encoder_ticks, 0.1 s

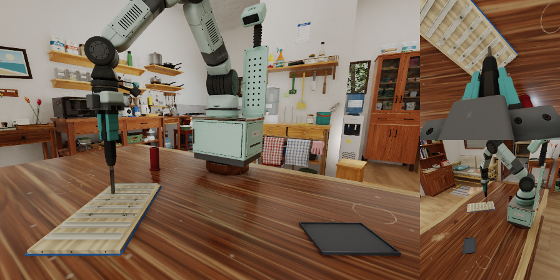R joints -9 40 -31 108 31 41 -41, 456 -141 192, 1 0 -100, 3 -100 0, 28. Camera 739 405 270, -82 -55 -16, -56 83 1
1940,2504,1694,3272,2404,2510,1577,28

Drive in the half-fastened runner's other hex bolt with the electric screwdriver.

1941,2504,1693,3268,2402,2513,1578,0
